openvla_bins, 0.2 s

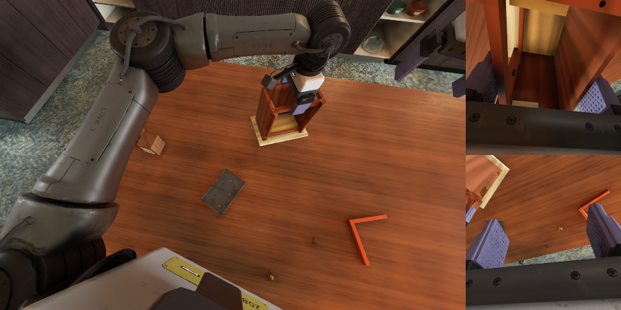R 381 -149 300, 0 36 93, 92 37 -14, 94. L 173 -171 461, 0 36 93, -22 -91 35, 88. Base. Head 23 69. Camera 593, 0 -36 -93

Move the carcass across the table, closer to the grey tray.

128 128 128 128 128 128 255 131 133 141 128 126 123 212 128 128 128 128 128
